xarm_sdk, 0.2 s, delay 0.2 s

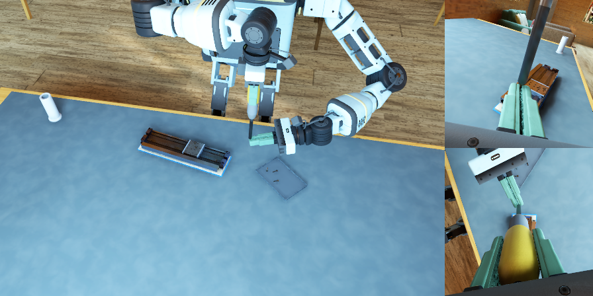R 465 89 321, 0 -1 -100, 100 7 0, 34. L 462 98 134, 25 -96 -14, -97 -26 1, 2. Base. Camera 1236 161 1013, -63 -13 -76, -19 98 -1
right.set_servo_cartesian([464.7, 89.1, 321.2, 179.9, 0.6, 94.3])
right.set_gripper_position(265)
left.set_servo_cartesian([462.4, 98.2, 134.2, 176.5, -81.8, -71.8])
left.set_gripper_position(13)
base.move(0.0, 0.0, 0.0)

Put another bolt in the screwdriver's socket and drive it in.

right.set_servo_cartesian([464.8, 90.1, 323.0, 179.9, 0.2, 76.0])
right.set_gripper_position(3)
left.set_servo_cartesian([463.4, 96.0, 135.9, 177.3, -81.8, -72.5])
left.set_gripper_position(4)
base.move(0.0, 0.1, 0.0)
